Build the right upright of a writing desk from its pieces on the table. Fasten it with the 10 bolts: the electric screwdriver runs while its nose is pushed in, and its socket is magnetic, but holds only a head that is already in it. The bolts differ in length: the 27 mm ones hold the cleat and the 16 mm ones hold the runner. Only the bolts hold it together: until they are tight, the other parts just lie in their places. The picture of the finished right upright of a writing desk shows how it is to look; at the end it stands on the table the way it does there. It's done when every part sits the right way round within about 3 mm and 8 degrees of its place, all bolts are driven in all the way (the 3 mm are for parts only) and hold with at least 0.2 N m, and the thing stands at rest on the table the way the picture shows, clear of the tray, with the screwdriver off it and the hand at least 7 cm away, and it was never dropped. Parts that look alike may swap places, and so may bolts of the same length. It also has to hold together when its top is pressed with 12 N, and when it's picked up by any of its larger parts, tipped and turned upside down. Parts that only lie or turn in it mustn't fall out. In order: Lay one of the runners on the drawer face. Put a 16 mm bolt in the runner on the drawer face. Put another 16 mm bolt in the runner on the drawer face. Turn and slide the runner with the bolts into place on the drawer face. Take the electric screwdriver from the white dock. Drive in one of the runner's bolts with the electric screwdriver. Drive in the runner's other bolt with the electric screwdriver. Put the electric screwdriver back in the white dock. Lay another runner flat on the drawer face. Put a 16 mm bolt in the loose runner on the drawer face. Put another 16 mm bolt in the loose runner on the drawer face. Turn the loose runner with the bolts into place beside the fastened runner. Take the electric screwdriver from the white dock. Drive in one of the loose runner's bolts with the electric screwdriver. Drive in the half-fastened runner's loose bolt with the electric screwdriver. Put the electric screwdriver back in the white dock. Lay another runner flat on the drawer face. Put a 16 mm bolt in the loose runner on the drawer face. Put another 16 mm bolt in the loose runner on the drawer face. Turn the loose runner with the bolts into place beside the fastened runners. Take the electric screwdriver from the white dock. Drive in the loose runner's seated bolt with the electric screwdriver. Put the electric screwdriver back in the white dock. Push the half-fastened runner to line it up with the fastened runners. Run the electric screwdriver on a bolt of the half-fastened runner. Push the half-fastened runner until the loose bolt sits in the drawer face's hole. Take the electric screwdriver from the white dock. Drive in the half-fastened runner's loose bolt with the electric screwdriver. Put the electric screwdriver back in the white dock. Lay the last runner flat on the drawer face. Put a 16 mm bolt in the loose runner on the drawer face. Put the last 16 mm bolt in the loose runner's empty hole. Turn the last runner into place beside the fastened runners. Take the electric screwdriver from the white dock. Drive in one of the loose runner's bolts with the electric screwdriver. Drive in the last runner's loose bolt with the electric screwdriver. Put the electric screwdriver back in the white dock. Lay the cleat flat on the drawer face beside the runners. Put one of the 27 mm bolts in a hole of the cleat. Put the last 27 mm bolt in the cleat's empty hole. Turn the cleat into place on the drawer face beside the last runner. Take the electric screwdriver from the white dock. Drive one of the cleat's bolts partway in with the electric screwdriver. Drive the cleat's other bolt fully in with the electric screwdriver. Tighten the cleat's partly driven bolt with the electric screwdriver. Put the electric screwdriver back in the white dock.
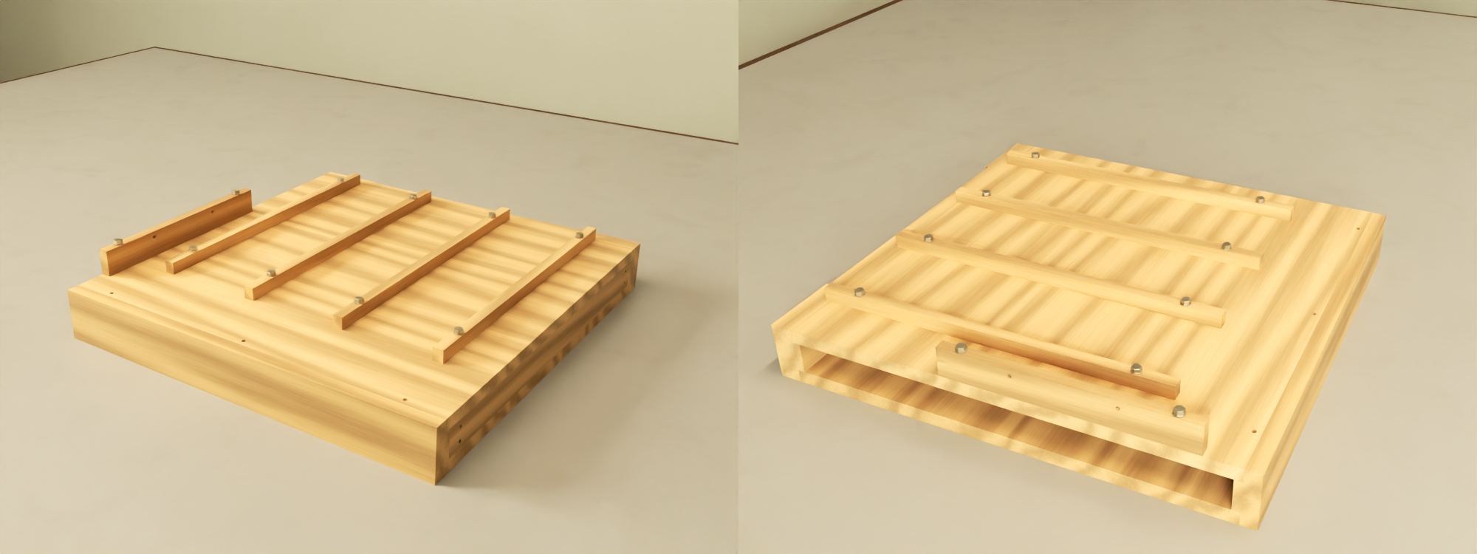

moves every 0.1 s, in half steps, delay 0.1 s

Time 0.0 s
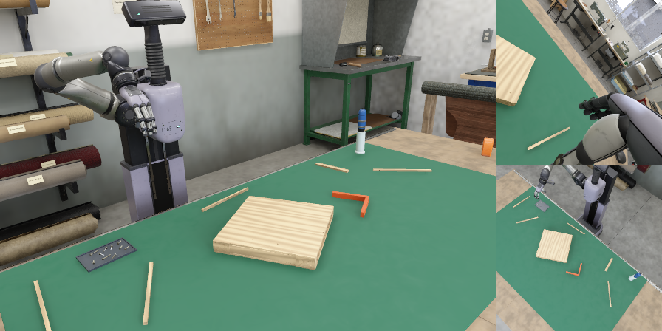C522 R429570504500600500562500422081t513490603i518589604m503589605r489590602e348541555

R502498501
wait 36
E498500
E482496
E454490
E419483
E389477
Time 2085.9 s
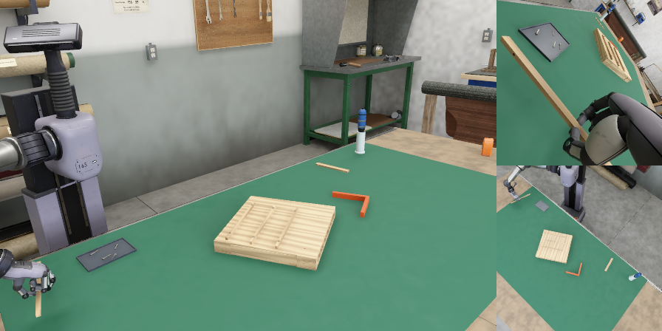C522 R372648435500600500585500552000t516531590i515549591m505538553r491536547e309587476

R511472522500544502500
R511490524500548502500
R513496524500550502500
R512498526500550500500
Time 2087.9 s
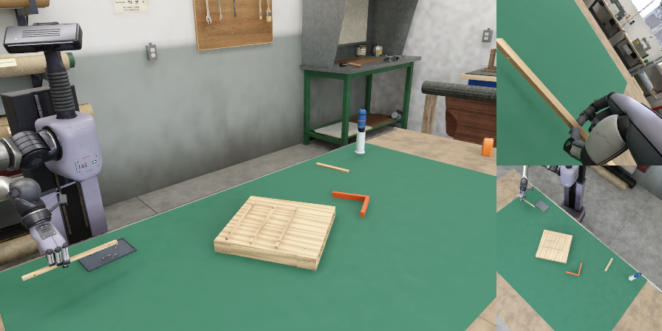C522 R380641452496600503572505430000t516531590i515549591m505538553r491536547e291587482

R513498524502552500500
R513498524502552500500
R513498524502550502500e546470491
R511498524502550502500
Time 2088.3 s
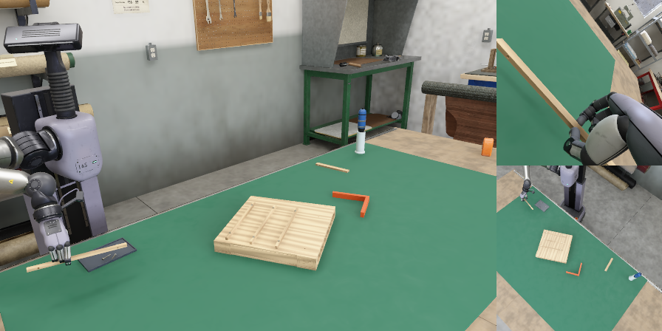C522 R382641456497600505549506413000t515531590i515549591m505538553r491536547e297582480

R511498524500550502500
R511496524500552500500
R513496524500552500500
R513496524502552500500
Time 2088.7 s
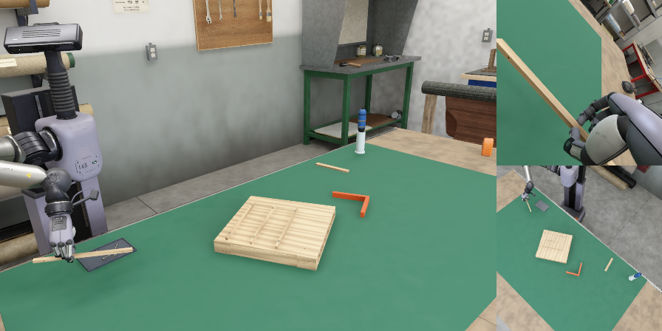C522 R384641459498600507524507403000t515531590i515549591m505538553r491536547e305577479

R511498524502552500500
R511500524502550500500
R511498524502550500500
R511498524502550500500
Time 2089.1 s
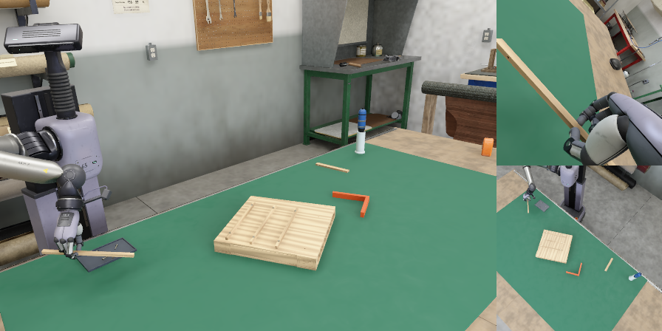C522 R386641463500600508496508400000t515531590i515549591m505538553r491536547e314573479

R511496524502548500500i501495497e548490501
R511496522502546500500t500504498
R508496517500536500500
R504498513500522500500
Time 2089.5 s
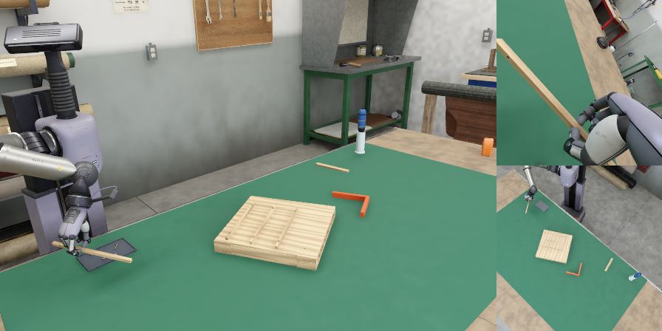C522 R387641466502600509469509405000t515531590i515549591m505538553r491536547e322571479

hold
hold
hold
hold
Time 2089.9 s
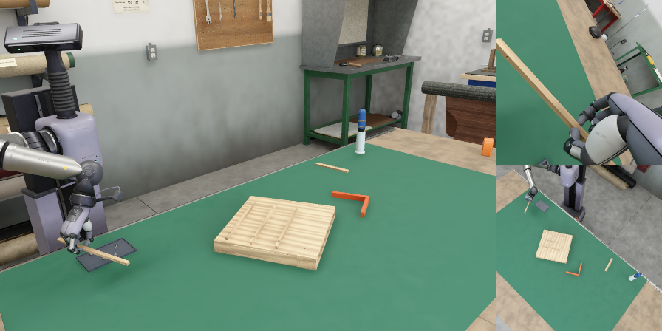C522 R388641467503600509460510409000t515531590i515549591m505538553r491536547e324570479

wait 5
Rt499505498
hold
hold
hold
hold
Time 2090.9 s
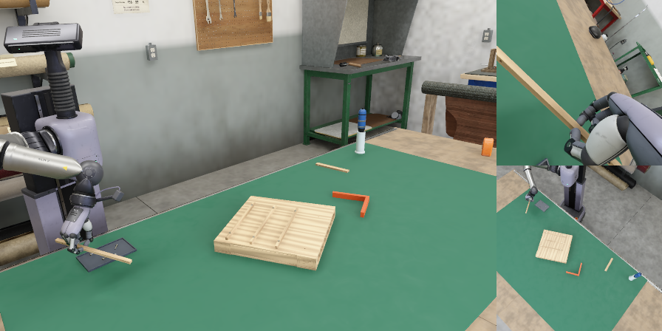C522 R388641467503600509461510409000t514531590i515549591m505538553r491536547e324570479

Rt501504498
hold
hold
hold
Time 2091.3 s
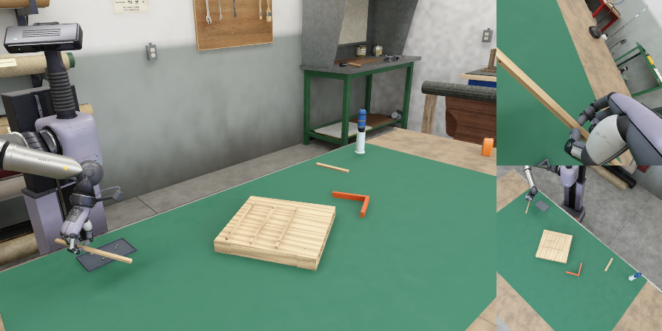C522 R388641467503600509461510409000t514531590i515549591m505538553r491536547e324570479

hold
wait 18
Rt501505498 B501504500
B502511500
B503518500
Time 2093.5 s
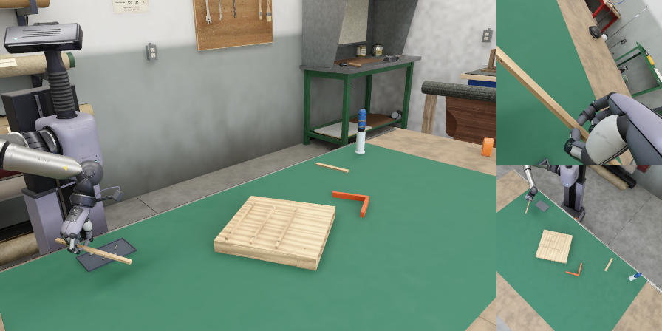C522 R388641467503600509461510409000t515531590i515548591m505538553r491536547e325570480

B504526500
R502498502 B506533501
B507540501
B508546500
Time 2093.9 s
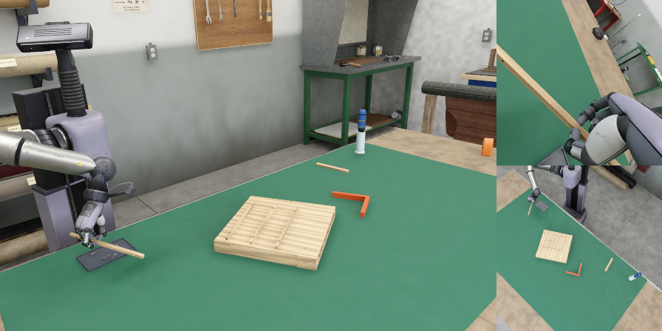C522 R396641475503600509461510409000t515531590i515549591m505538553r491536547e333570487

B509552500
B509556501
B510560501
B511564501
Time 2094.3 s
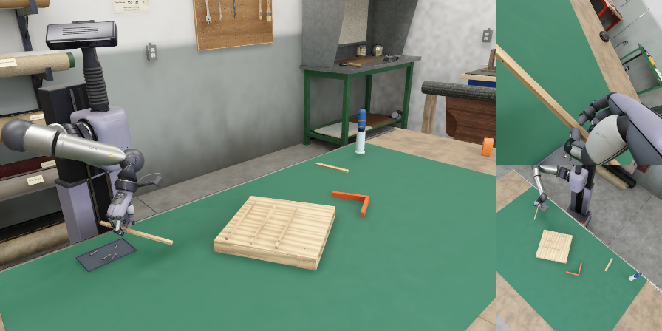C522 R413641490503600509461510409000t515531590i515549591m505538553r491536547e349570503

B512568500
B512570500
B512570501
B512570501
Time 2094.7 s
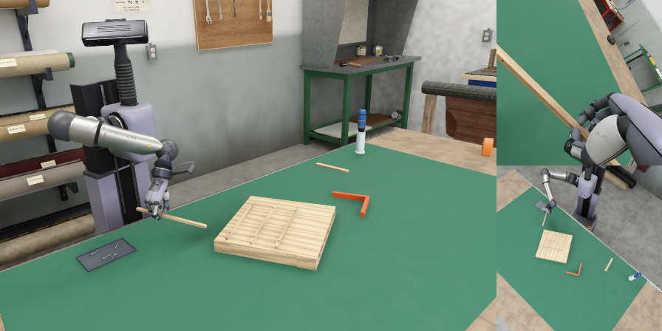C522 R434641511503600509461510408000t515531590i515549591m505538553r491536547e370570523

B512570501
B511569501
B511567501
B511564500
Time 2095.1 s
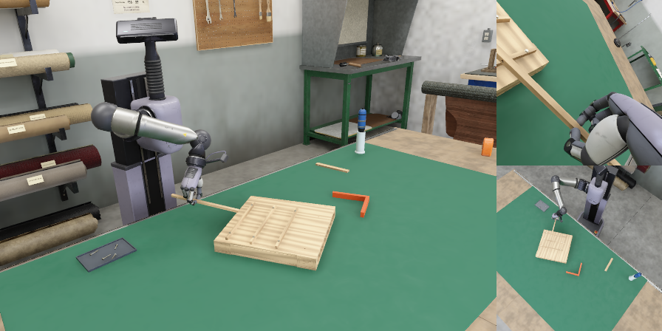C522 R457641532503600509461510408000t515531590i515549591m505538553r491536547e393570544

B510560500
B509555501
B509550501
B508545501
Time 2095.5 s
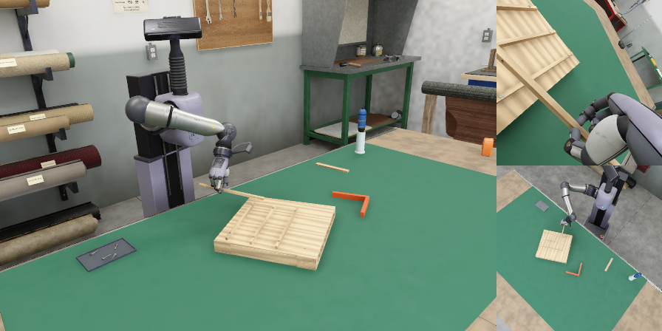C522 R476641551503600509461509408000t515531590i515549591m505538553r491536547e412570563

B507539500
B505531500
B504524500
Ri501496498 B503517500
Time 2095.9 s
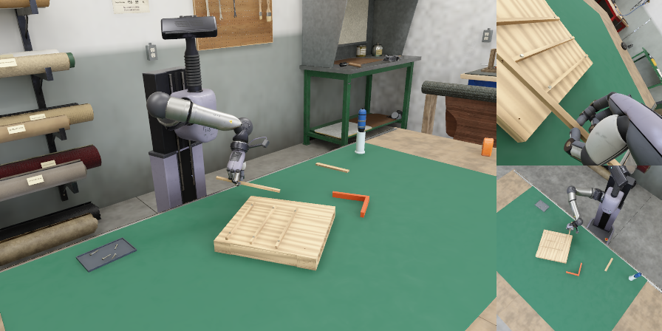C522 R489641563503600509461509408000t515531590i515549591m505538553r491536547e425570575

B502509500
hold
hold
hold
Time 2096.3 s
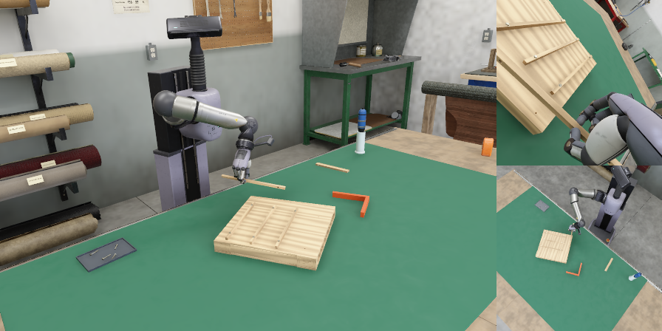C522 R493641567503600509461509408000t515531590i516549591m505538553r491536547e429570578

hold
hold
hold
hold
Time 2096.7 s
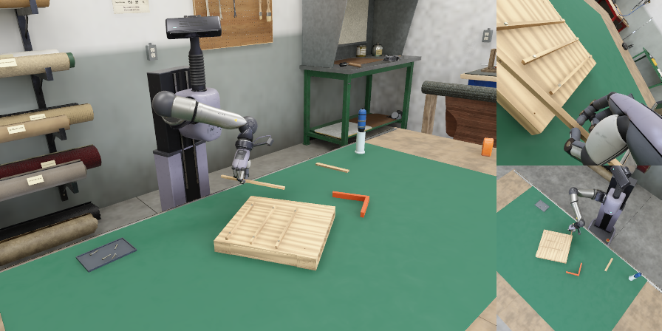C522 R492641566503600509461510408000t515531590i516549591m505538553r491536547e429570578

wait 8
R498508498
R498530490502500498500
R496548485509502495500
R496558485519502493500
R497552491530500489500
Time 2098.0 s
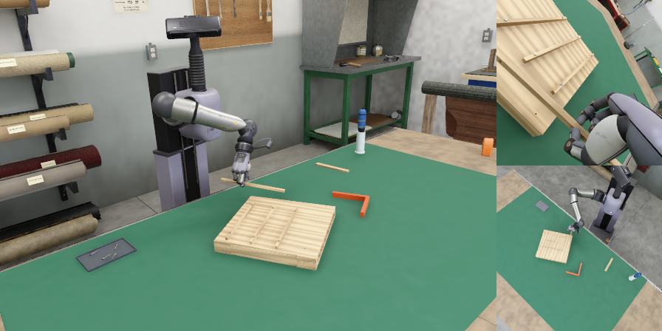C522 R492645565504599510461511408000t515531590i516549591m505538553r491536547e429571578

R499538496539500486500
R498524498541500482500
R500514498543500482500
R500508498545500483500
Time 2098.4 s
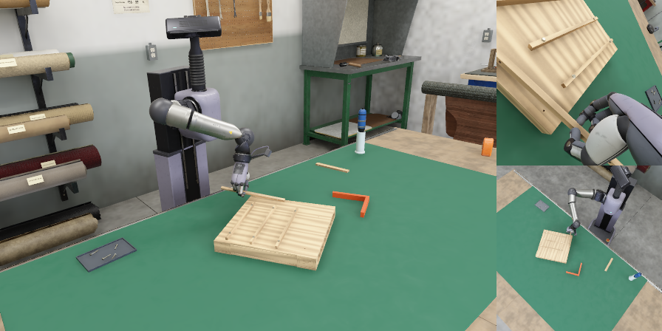C522 R492652564510595528462530412000t515531590i516549591m505538553r491536547e425576576

R500504498545500483500
R500502498546500481500e470532495
R498502498546500481500
R498502498546500481500
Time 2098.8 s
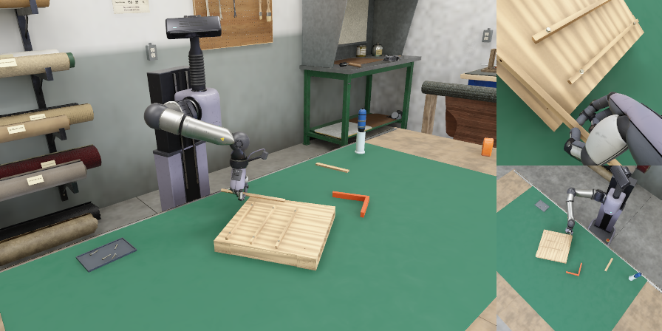C522 R492653565519584551466554423000t515531590i516549591m505538553r491536547e420580575

R498502498545500483500
R500502500545500483500
R500502500545500483500
R500502498546500481500
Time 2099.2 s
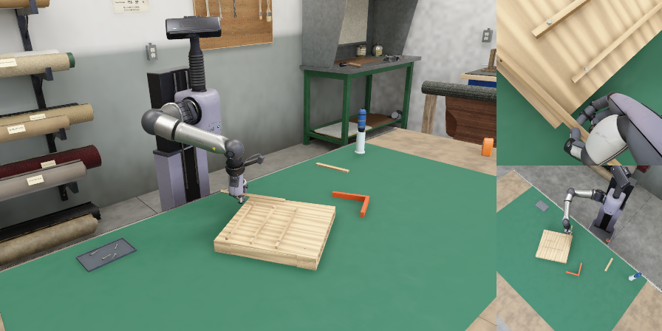C522 R492653565526567570472574439000t515531590i516549591m505538553r491536547e418585574

R498502498544500480500
R498502498544500480500
R500502500545500483500
R500504502543500482500
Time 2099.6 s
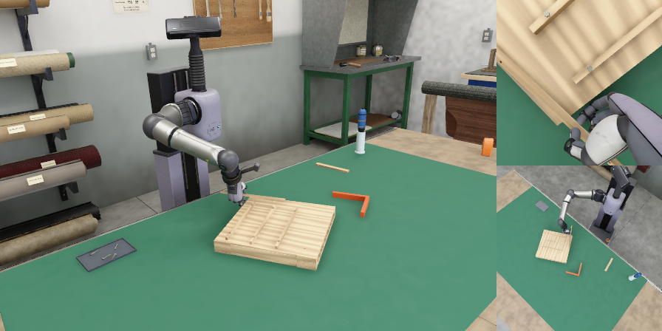C522 R492652565531545584481589459000t515531590i516549591m505538553r491536547e419589574

R500502502541500484500
R500502500532502487500
R500500500522502491500t501505497
hold
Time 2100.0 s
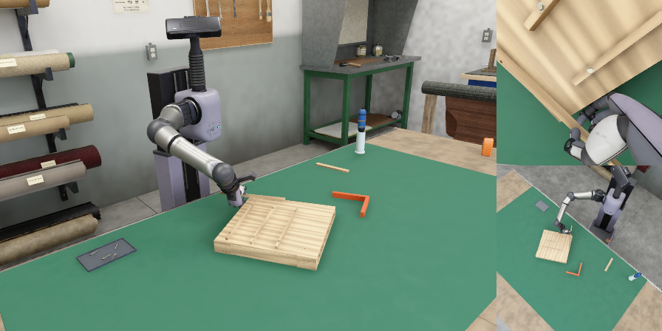C522 R492652565534522591489597481000t515531590i516549591m505538553r491536547e422593573

hold
hold
hold
hold
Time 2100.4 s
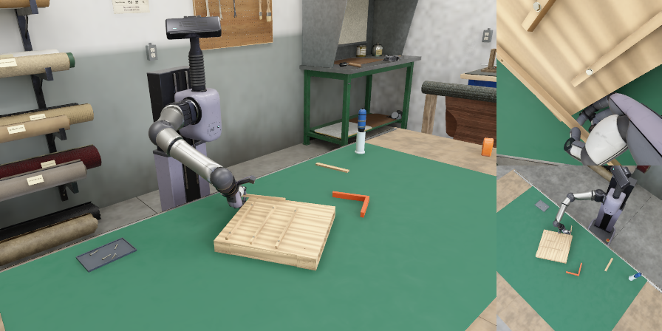C522 R493652565536517592490598485000t515531590i516549591m505538553r491536547e423594573

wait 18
R499502504500498500500
R497504504
R497506504
R498508502t501504498
hold
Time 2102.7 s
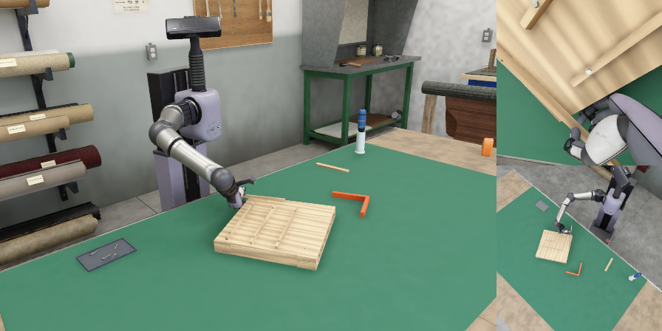C522 R492653565535517592491598485000t515531590i516549591m505538553r491536547e423594573

hold
hold
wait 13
Rt501503499i500497499
hold
